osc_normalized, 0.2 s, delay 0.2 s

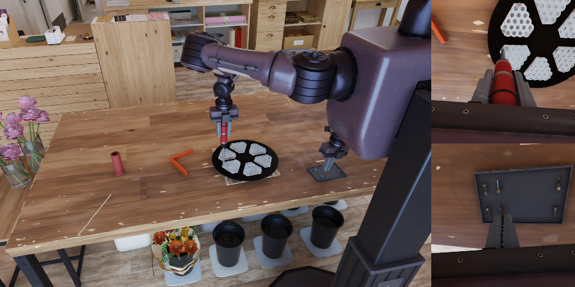R 361 -97 814, 1 15 -99, 9 -99 -15, 2. L 497 331 963, 0 0 -100, 0 -100 0, 29. Base. Camera -520 563 1644, 80 -16 -58, -20 -98 -1

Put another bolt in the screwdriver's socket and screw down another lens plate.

[0.072, 0.067, 0.048, 0.243, -0.111, 0.258, 1.00, 0.000, 0.000, 0.000, 0.000, 0.000, 0.000, 0.99, 0.000, 0.000, 0.000]
